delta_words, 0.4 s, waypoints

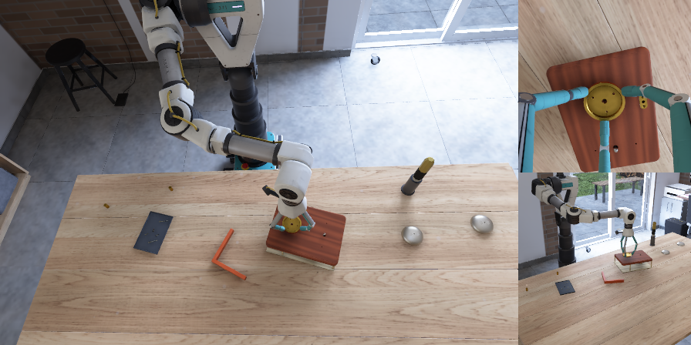R 25 948 347, 0 100 0, 86 0 51, 56, tips 0 -34 199, 30 17 199, -30 17 199. Base. Camera 1808, -8 86 50, 100 9 0

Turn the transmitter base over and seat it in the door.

R right 3 down 1 near 3 tipaway 0 close 14t500514498i480489495m520490495 B500500500
